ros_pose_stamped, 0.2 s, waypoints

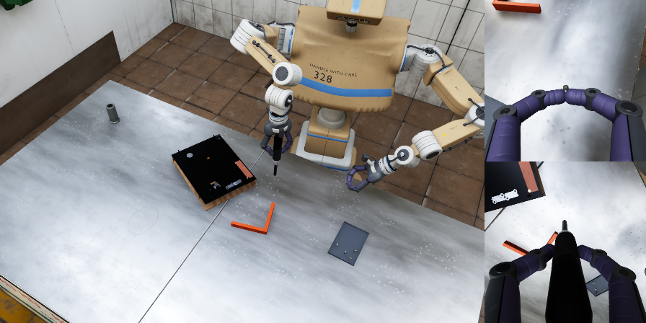R 451 -162 230, 2 3 -100, -52 85 2, 22, tips 0 -19 145, 0 20 146. L 415 99 95, 11 -70 -70, -99 -15 1, 0, tips 0 7 130, 0 -6 131. Base. Camera 1410 -16 1270, -64 -18 -75, -27 96 0
right_pose: {position: {x: 0.4512, y: -0.1619, z: 0.2298}, orientation: {x: -0.270, y: 0.963, z: 0.014, w: 0.014}}
right_gripper: {position: 0.0220}
right_thumb: {thumb_x: 0.0000, thumb_y: -0.0186, thumb_z: 0.1449}
right_index: {index_x: 0.0000, index_y: 0.0200, index_z: 0.1463}
left_pose: {position: {x: 0.4146, y: 0.0990, z: 0.0949}, orientation: {x: 0.701, y: -0.599, z: 0.292, w: 0.253}}
left_gripper: {position: 0.0000}
left_thumb: {thumb_x: 0.0000, thumb_y: 0.0071, thumb_z: 0.1298}
left_index: {index_x: 0.0000, index_y: -0.0058, index_z: 0.1306}
base: {forward: 0.0000, left: 0.0000, turn_left: 0.000}

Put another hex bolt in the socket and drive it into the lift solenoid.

right_pose: {position: {x: 0.4465, y: -0.1466, z: 0.2326}, orientation: {x: -0.294, y: 0.955, z: 0.014, w: 0.013}}
right_gripper: {position: 0.0069}
right_thumb: {thumb_x: 0.0000, thumb_y: 0.0084, thumb_z: 0.1318}
right_index: {index_x: 0.0000, index_y: -0.0210, index_z: 0.1232}
left_pose: {position: {x: 0.4129, y: 0.0783, z: 0.0929}, orientation: {x: 0.702, y: -0.565, z: 0.337, w: 0.273}}
left_thumb: {thumb_x: 0.0000, thumb_y: 0.0029, thumb_z: 0.1268}
left_index: {index_x: 0.0000, index_y: 0.0016, index_z: 0.1261}
